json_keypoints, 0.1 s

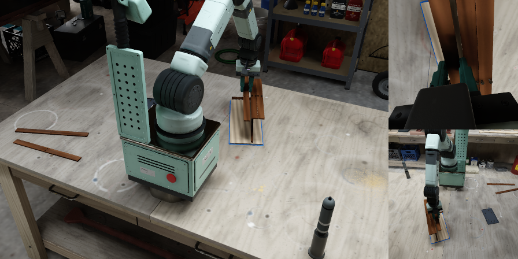R 508 -68 139, 9 3 -100, 38 -93 0, 23. Camera -927 -554 1003, 72 37 -58, 45 -89 -1
{"arm": {"points": [497.4, -71.8, 258.2, 499.5, -47.6, 138.7, 515.9, -87.5, 138.7]}}

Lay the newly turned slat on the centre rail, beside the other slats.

{"arm": {"points": [499.7, -72.0, 258.3, 505.8, -59.2, 138.7, 513.4, -77.9, 138.8]}}
